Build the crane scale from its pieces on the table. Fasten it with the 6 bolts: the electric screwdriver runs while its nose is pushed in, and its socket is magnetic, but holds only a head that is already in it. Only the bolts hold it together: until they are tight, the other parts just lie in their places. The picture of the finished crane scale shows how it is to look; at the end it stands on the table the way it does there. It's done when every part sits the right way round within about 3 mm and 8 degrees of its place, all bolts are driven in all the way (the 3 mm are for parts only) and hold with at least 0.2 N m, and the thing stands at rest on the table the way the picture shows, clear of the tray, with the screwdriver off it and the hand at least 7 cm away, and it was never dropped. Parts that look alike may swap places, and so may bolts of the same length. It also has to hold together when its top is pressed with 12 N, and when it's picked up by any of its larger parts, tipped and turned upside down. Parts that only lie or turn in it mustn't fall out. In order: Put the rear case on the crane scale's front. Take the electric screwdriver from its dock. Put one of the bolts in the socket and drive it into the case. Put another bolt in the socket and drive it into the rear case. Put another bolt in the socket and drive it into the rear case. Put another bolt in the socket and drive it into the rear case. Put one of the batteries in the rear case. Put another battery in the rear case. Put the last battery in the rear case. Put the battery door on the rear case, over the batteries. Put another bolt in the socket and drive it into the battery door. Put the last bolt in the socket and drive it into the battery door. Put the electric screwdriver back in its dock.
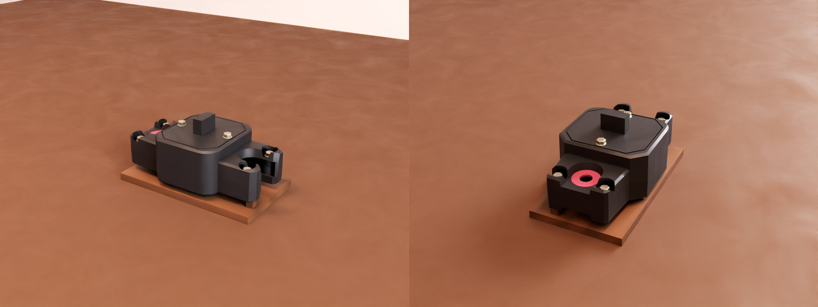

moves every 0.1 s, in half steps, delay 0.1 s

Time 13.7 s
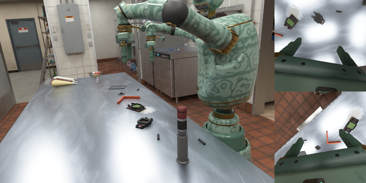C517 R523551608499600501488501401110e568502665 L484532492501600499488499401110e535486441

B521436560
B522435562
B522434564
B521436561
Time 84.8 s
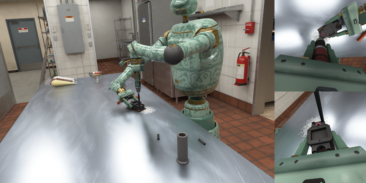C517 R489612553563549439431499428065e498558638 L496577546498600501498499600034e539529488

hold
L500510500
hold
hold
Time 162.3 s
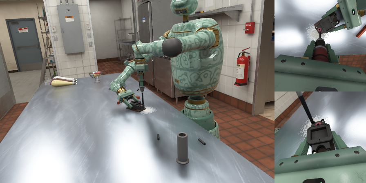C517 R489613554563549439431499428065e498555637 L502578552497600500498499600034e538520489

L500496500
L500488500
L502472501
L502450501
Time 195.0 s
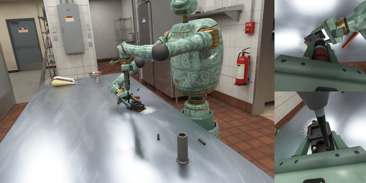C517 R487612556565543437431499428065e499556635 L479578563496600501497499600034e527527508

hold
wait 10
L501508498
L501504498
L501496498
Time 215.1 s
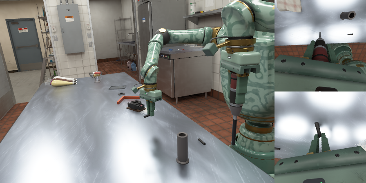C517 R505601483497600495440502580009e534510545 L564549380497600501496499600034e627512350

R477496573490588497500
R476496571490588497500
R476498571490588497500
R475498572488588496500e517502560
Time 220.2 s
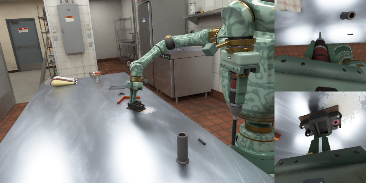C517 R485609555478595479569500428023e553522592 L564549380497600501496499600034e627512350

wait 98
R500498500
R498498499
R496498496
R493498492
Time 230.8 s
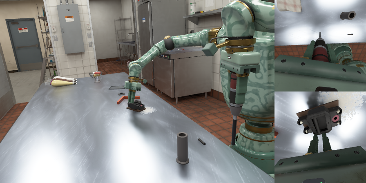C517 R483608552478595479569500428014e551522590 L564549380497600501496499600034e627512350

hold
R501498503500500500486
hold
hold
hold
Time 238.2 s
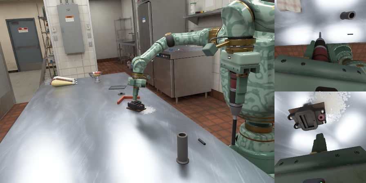C517 R491601543479596483576505435000e552517591 L564548380497600501496499600034e627513350

R562502415513476500495
R563502418513478500500 L502496501
R561500414512476499503e472510457
R562500412512476499500
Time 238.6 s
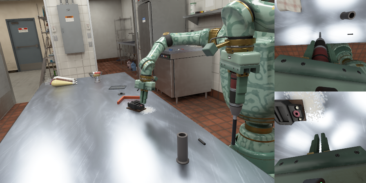C517 R503602526481598489586511450007e547516585 L564548380497600501496499600034e627513350

R563502413513476497503e469524445
R562500415513478497500e470528438
R563500413513476497503
R562500415512476499500e470514420
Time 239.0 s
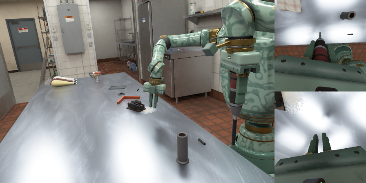C517 R516602508484599495593514466013e540521573 L564548380497600501496499600034e627513350

R563500413513476497503
R563500413511476496500
R560496411511476496503
R558498415512476495500
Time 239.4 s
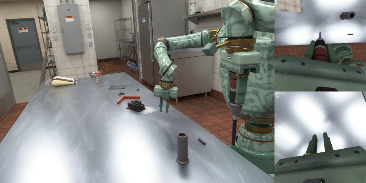C517 R528602490486599501598514484019e535523555 L564548380498600501496499600034e627513350

R559498413512476495503
R561500414512476495500
R562500415509476496503
R562500417509478496500
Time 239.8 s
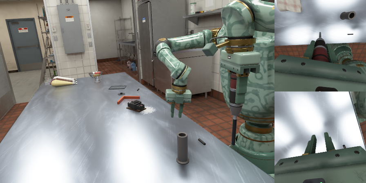C517 R540601472488599508599511503025e534523532 L564548380497600501496499600034e627513350

R562500415510476494500
R562506415510476494500
R561514419510478494500
R554526427507480495500
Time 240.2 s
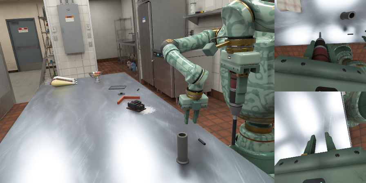C517 R552602454491599514598506520028e540524510 L564548380497600501496499600034e627513350

R546536438507482495504
R533542456504488496500
R521542472501492498497
R511534487
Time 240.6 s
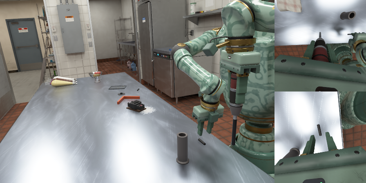C517 R562608441493598519595500532032e550530494 L564548380497600501496499600034e627513350

R504524497
R499512502500500500500
hold
hold
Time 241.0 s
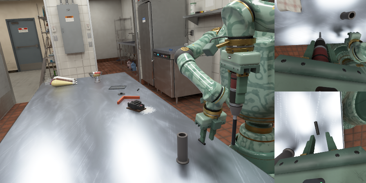C517 R563614439493598518594500534031e553534492 L564548380497600501496499600034e627513350

hold
hold
R500500500
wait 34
R502500501498500499503
R499502502494500499500
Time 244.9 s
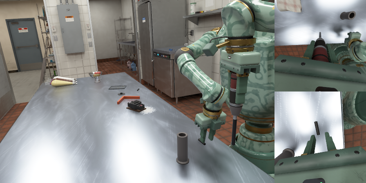C517 R563614439493598519594500534030e553534492 L564548380497600501496499600034e627513350

R497506501486502497490
R495512497480504495500
R495516497478504491489
R494516499479504492500
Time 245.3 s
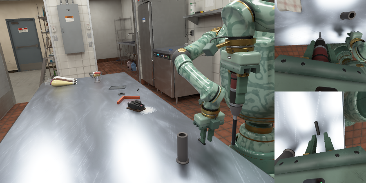C517 R562616439495599510595501532023e550536496 L564548380497600501496499600034e627513350

R497514501485502495500
R500512500490500497500
R500508500496500500500
hold
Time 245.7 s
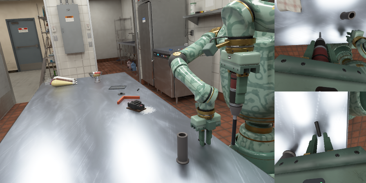C517 R562619439500600499595501531020e547540503 L564548380497600501496499600034e627513350

hold
R502498501500500500480
hold
hold
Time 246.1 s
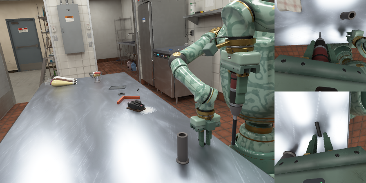C517 R561620439499600499595501531009e547540503 L564548380497600501496499600034e627513350

hold
hold
hold
hold
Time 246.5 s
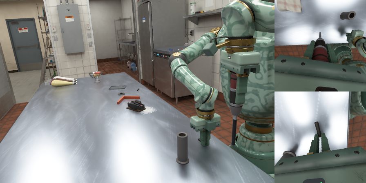C517 R561620439499600499595501531008e547540503 L564548380497600501496499600034e627513350

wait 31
R500498500
R500490500
R501480503
R496466509500496500500
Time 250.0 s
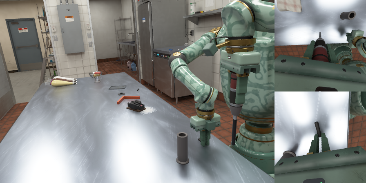C517 R561619439499600499595501531009e547540503 L564548380497600501496499600034e627513350

R490454520501490498500
R481444538502484496500
R473444554504476497500
R463450569504468497500
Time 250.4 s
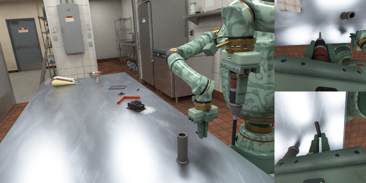C517 R559610443500600499593500537009e543534507 L564549380497600501496499600034e627513350

R456458579504462496500e468450569
R453472586505458494500
R452484592505456494500
R450490596504456493500
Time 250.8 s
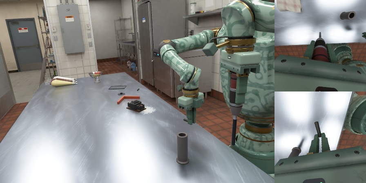C517 R550602458503600501580497559009e536524521 L564548380497600501496499600034e627513350

R450492596504456493500
R450496596504454493500
R448498595504454493500
R447498592502456492500
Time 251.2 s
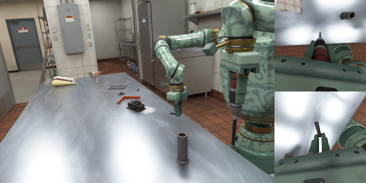C517 R539600477507600505557492582009e533519539 L564548380497600501496499600034e627513350

R449498593502456492500
R448496595502454492500
R450494596500454491500
R451494594500456491500
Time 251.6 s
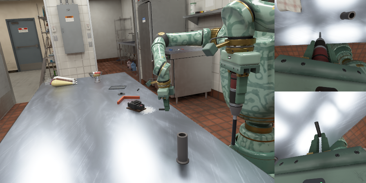C517 R527600496511599508527489596009e534515554 L564548380497600501496499600034e627513350

R450494596500456491500
R449494593500456491500
R450496591500456491500
R449494593500456491500e514484534
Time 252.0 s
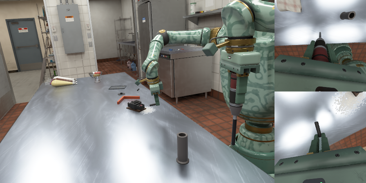C517 R516599515515598511495489599009e538512566 L564548380497600501496499600034e627513350

R452494592498456490500
R449492593498454490500e513502531
R450494591499456488500
R449494589497456487500e508512520
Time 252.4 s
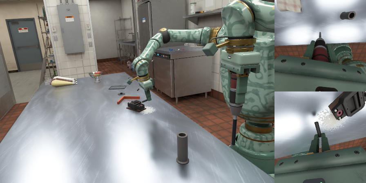C517 R506598533518597515463493593009e541510573 L564548380497600501496499600034e627512350

R452494588497458487500
R457500581498460490500
R463506569497466492500
R475518550498476495500
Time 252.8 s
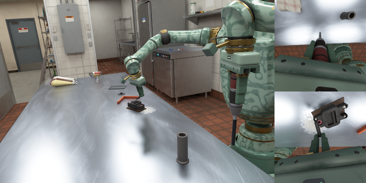C517 R496598550522596518438499578009e542512576 L564548380497600501496499600034e627513350

R485524530499486497500
R493524514501492498500
R497518505
hold
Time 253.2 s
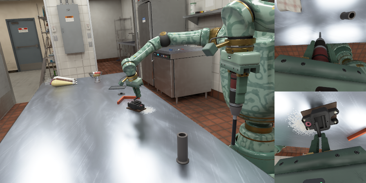C517 R492602558523595520428503570009e541515575 L564548380497600501496499600034e627513350

R501502498
hold
hold
hold
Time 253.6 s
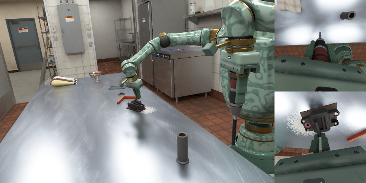C517 R492603558523595520428502569009e541516574 L564548380497600501496499600034e627513350

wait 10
R502500501
R502504501
R502510501500502500500
R503516499
R503518499502502501500
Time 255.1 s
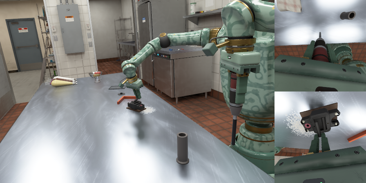C517 R492605558523595520429502570009e541517574 L564548380497600501496499600034e627513350

R500516500
R498512499
R496508498
R499504497499500502500
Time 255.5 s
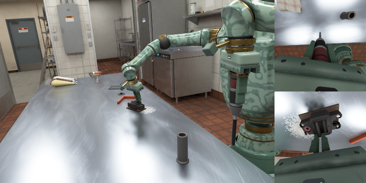C517 R492608557523595521429502571009e540519573 L564548380497600501496499600034e627513350

hold
R500498500500500500515
R500498500500500500505
hold
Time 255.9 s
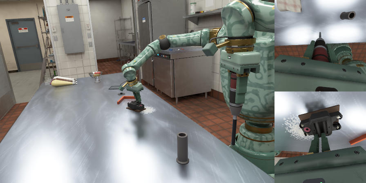C517 R491609557523595521429501570017e540519573 L564548380497600501496499600034e627513350

hold
hold
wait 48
R502494501
R502488501
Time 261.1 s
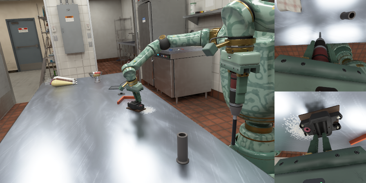C517 R491609557523595521429501571014e540520573 L564548380497600501496499600034e627513350

R502478501
R502470501
R500468500
R502474501e504494509
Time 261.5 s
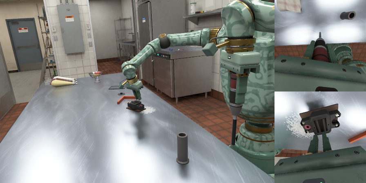C517 R492605557522595521429501570014e540517574 L564548380497600501496499600034e627513350

R502484501
hold
hold
hold
